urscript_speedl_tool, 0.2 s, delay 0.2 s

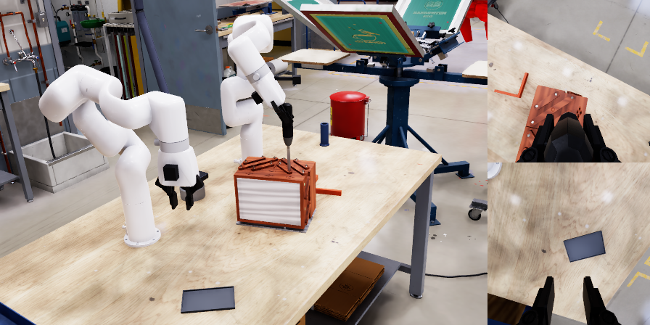R -209 617 1229, 0 100 0, 97 0 -23, 34. L 102 510 1566, 50 86 -6, -13 0 -99, 34. Camera 907, -3 39 92, 100 7 0

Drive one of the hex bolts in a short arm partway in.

speedl(in_tool([0.000, 0.000, 0.000, 0.00, 0.00, 0.00]), a=5) # right
rq_move(157) # right
speedl(in_tool([-0.009, -0.001, 0.012, 0.00, 0.00, 0.00]), a=5) # left
rq_move(255) # left
